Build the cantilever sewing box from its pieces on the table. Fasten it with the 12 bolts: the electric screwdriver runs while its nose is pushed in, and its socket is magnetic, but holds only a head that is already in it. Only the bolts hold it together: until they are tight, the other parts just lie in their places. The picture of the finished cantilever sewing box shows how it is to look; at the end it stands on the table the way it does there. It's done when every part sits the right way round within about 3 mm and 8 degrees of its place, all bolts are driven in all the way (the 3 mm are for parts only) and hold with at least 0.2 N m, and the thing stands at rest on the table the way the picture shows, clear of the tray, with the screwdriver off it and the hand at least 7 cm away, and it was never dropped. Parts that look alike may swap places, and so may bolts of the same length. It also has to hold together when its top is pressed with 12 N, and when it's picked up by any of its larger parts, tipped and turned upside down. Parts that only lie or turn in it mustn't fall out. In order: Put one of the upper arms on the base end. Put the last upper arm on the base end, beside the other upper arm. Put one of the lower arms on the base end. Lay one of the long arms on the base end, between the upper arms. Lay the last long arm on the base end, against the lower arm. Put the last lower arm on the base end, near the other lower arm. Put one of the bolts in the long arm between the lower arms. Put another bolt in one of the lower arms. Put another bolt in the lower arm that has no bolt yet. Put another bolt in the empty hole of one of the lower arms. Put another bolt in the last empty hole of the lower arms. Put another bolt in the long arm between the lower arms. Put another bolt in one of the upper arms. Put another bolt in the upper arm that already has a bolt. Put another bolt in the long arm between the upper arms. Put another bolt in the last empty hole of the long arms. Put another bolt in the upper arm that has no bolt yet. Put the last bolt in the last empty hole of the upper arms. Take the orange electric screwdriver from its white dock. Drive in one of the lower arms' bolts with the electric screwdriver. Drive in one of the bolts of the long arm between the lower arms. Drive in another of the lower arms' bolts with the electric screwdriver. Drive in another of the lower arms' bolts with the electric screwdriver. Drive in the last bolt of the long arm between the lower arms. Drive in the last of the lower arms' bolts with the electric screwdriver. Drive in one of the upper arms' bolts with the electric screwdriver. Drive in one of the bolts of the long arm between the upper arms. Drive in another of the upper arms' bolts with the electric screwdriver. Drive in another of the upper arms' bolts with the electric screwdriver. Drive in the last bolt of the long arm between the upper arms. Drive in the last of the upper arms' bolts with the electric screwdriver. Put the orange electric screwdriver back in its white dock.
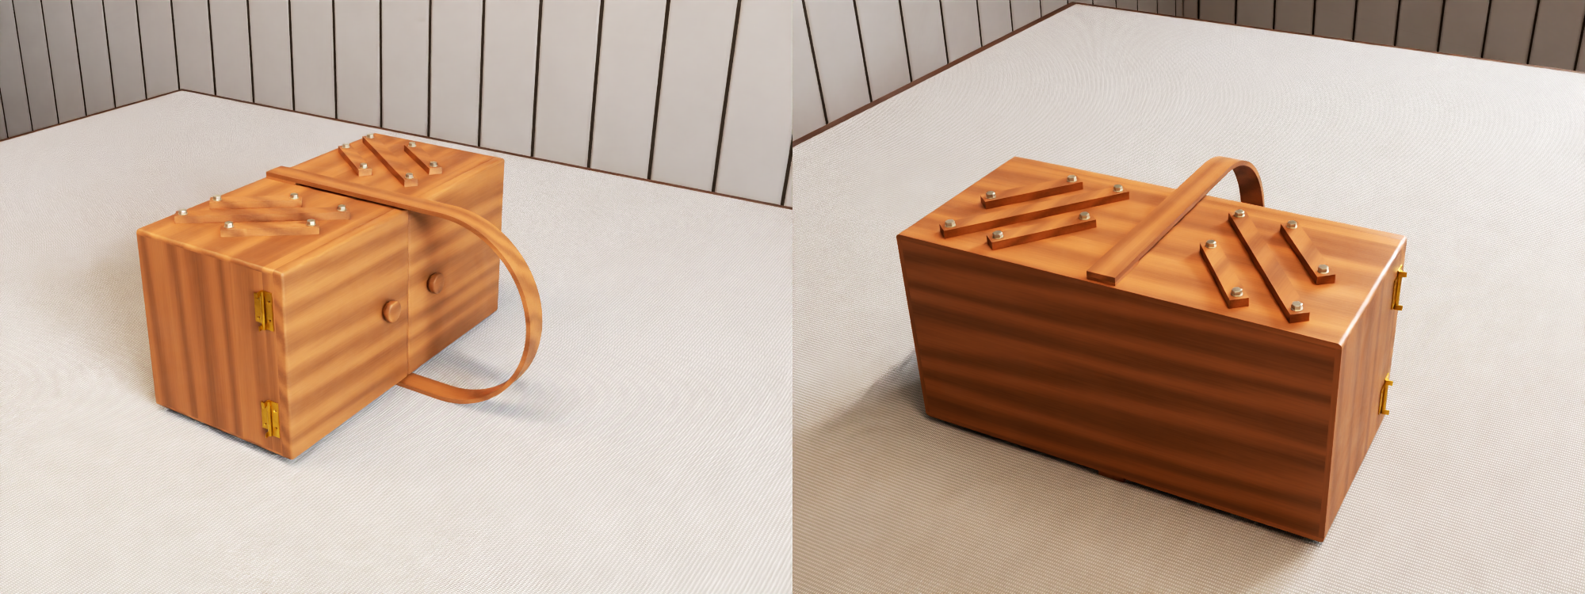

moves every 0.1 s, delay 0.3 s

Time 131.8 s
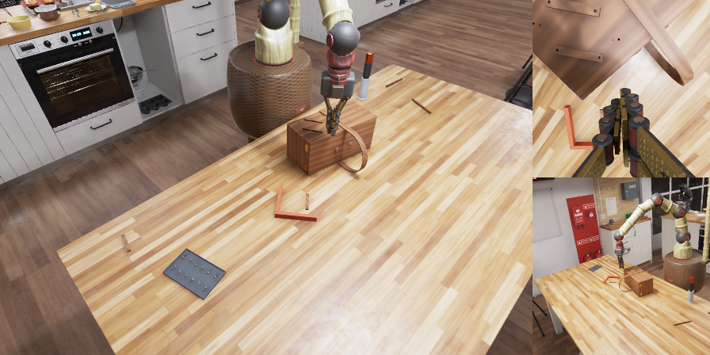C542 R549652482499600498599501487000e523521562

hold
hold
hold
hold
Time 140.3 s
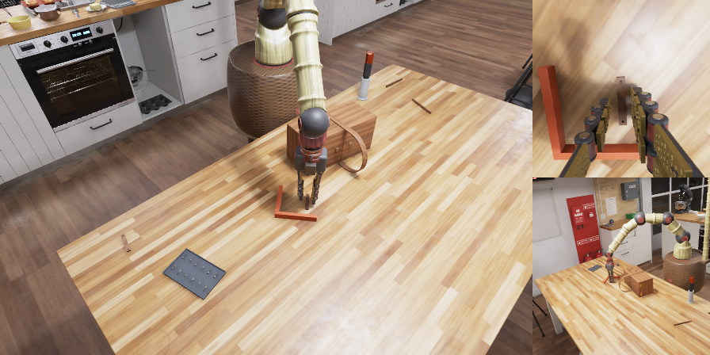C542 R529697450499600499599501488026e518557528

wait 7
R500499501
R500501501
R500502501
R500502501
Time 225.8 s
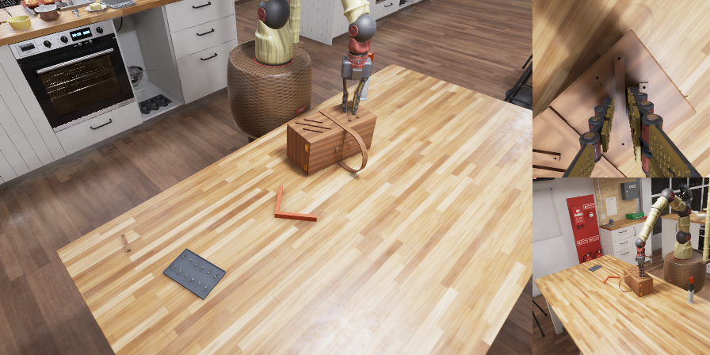C542 R572661526499600499599501487018e531514582

R499474500
R499478500
R499486500
hold
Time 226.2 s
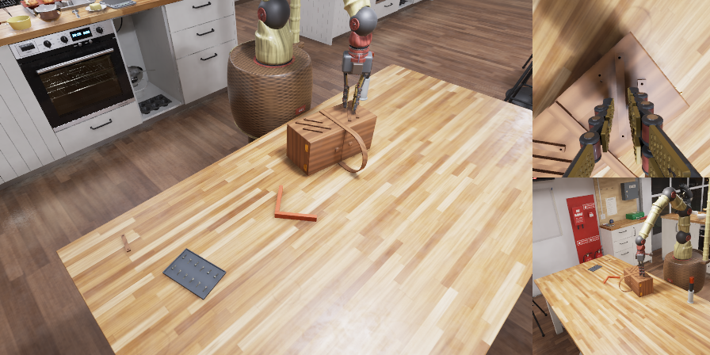C542 R572655527499600499599501487018e529512585

hold
hold
hold
hold
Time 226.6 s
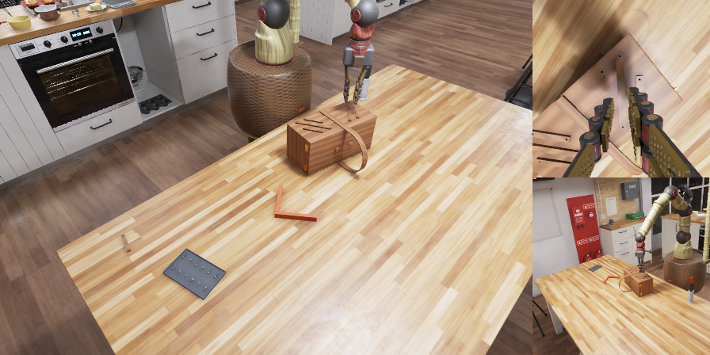C542 R572651526499600499599501487019e527510588

hold
B500497500
B500489500
B500477500
B500465500
B500455500
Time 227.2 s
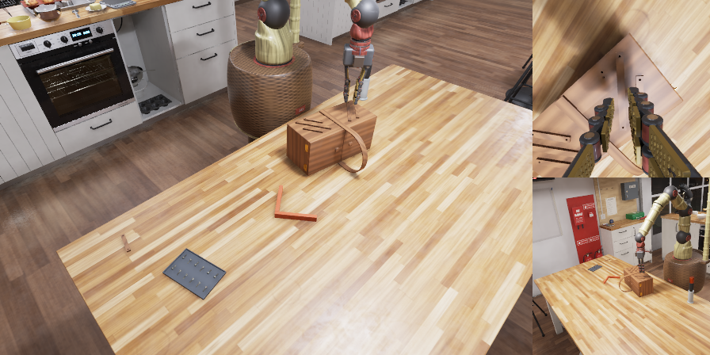C542 R572651526499600499599501487018e527510588

B500446500
B500439500
B500434500
B500430500
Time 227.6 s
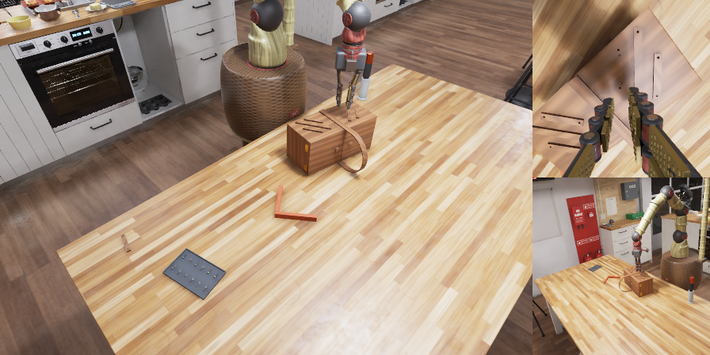C542 R562651518499600499599501487018e517510579

B500429500
B500430500
B500434500
B500440500
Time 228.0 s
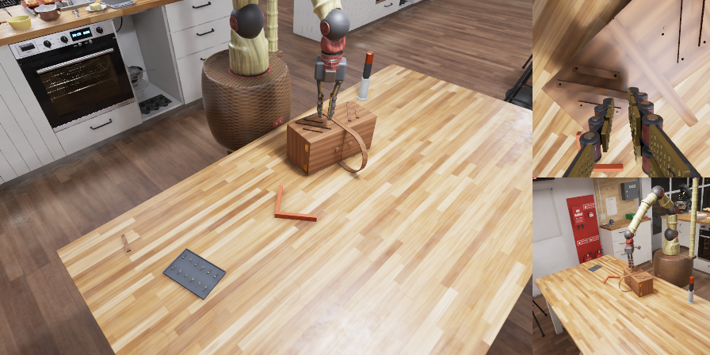C542 R543651500499600499599501487018e498510561

B500448500
B500456499
R501498502500500500500 B500467500
B500479500
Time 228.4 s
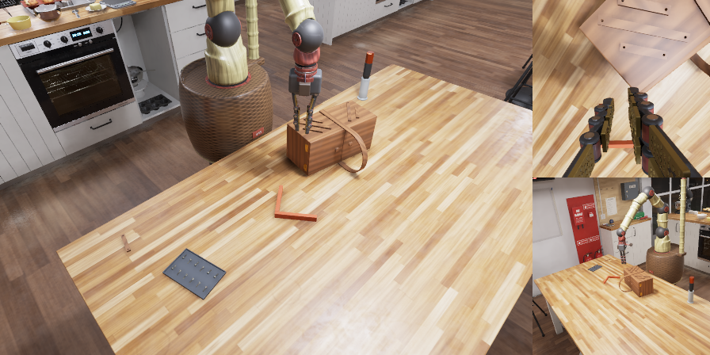C542 R521651479499600500599501487018e475510540

B500490500
hold
hold
hold
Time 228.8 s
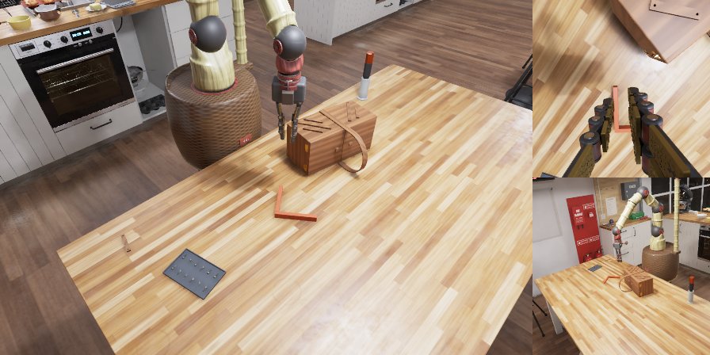C542 R513651471500600500599500487018e469510533

hold
R498499500
hold
hold
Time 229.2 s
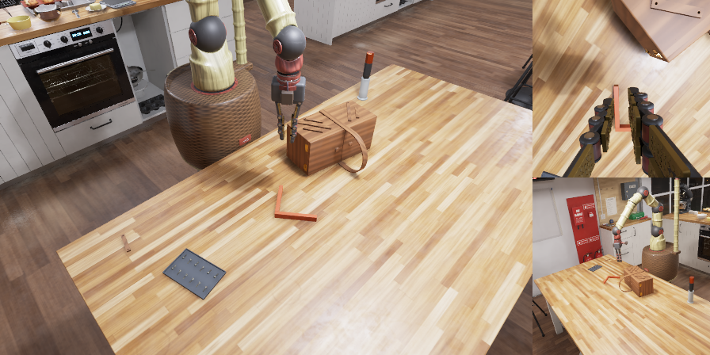C542 R513651471499600500599501487018e468510533

hold
hold
hold
hold
hold
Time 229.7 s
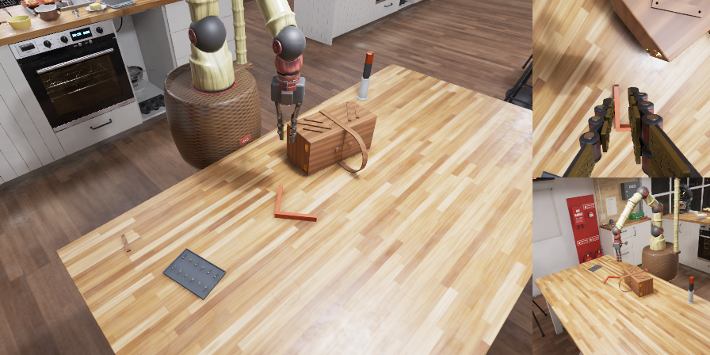C542 R513651471499600500599501487018e468510533

R499496500
R499493500
R496489498
R491487497500499500500
R481490492500497500500
R471496487500496500540
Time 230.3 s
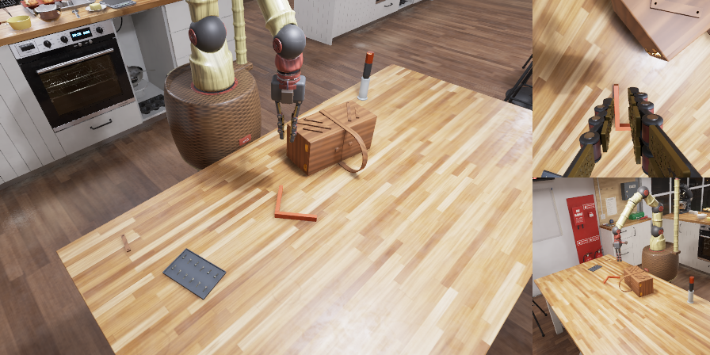C542 R513649471499600500599501487018e468510533

R461505482500495500540
R454511478500493500540
R450515475500492500540
R448516473499492501540
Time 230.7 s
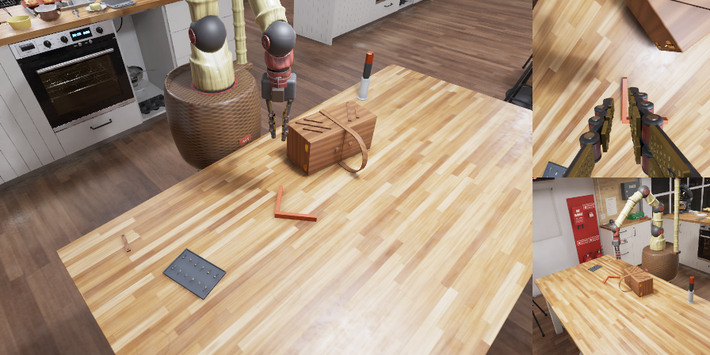C542 R504647467500600500600500491018e464508534

R448516472499492501535
R448515473499492501500
R448514474499492501500
R448515474499492501500
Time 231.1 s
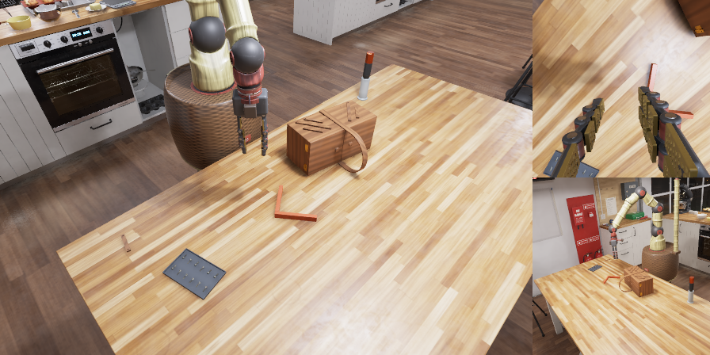C542 R482654455501600500600499503053e458511525

R448515475499493501500
R449516477499493501500
R449515478499492501500
R449515477499492502500
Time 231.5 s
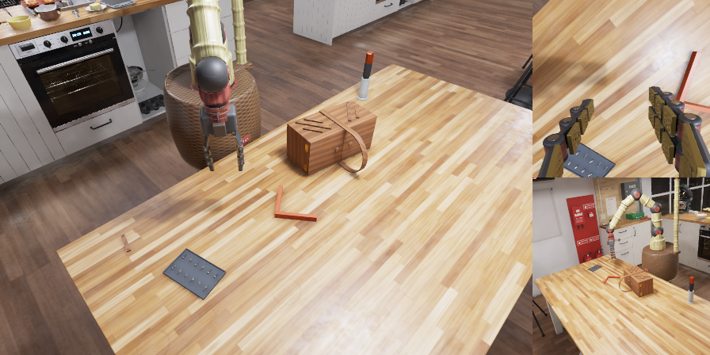C542 R464660446501600500599499513070e454514518

R449515477499492502500
R450516478499492501500
R450516478499492501500
R450516477499492501500
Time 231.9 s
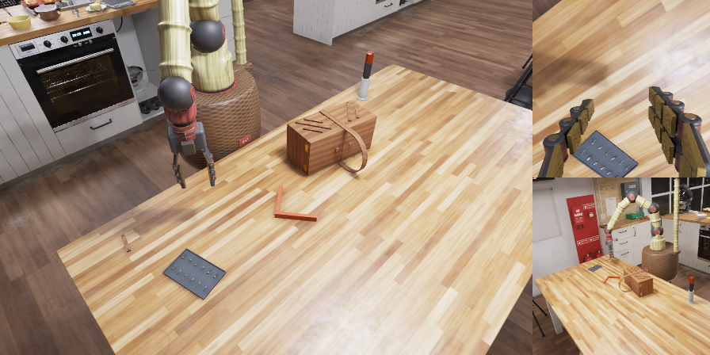C542 R444666436501600500597499523070e446520508

R449515475499492501500
R447515474499493501500
R446515473499493501500
R447516474499492501500
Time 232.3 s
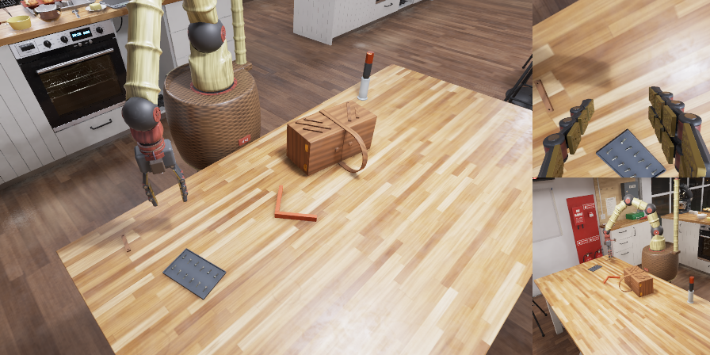C542 R424673426502600500594498534070e436527498

R453517477499493502500
R460518480499494502500
R471518486499495501500
R481517492
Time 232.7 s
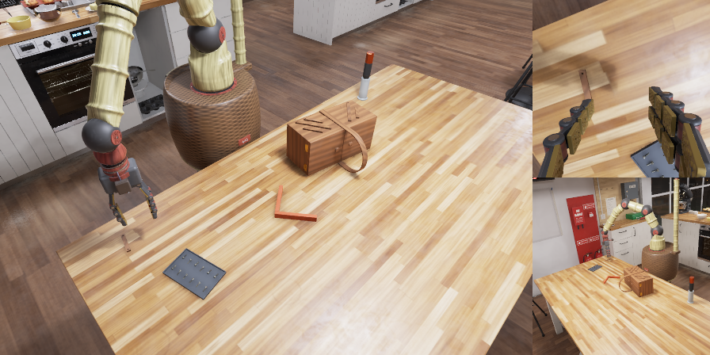C542 R402680415502600501590498544070e424537488

R491513497
R497508501
R500503502
R500500501
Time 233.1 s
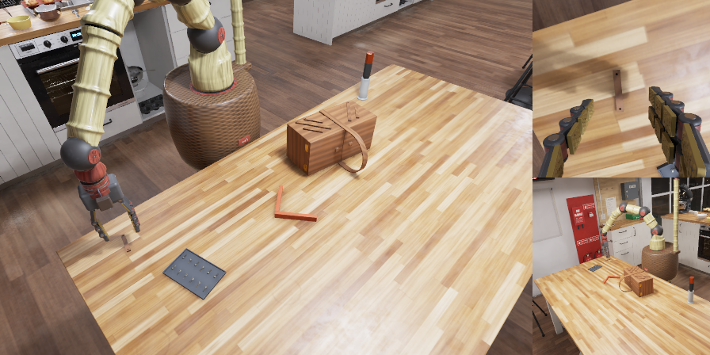C542 R391688410501600500587498549070e417546482

hold
hold
hold
hold
hold
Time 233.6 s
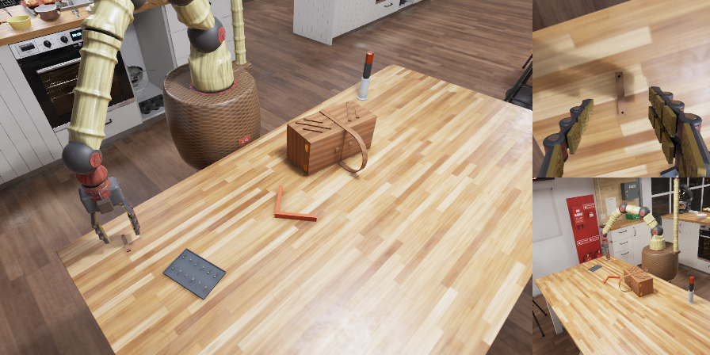C542 R391690410501600500587499549070e416548481

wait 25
R500499502500499500460
R500502502500499500460
R501506502500498500460
R500511502500498500500
R499514502499497500460
R499512503499498500466
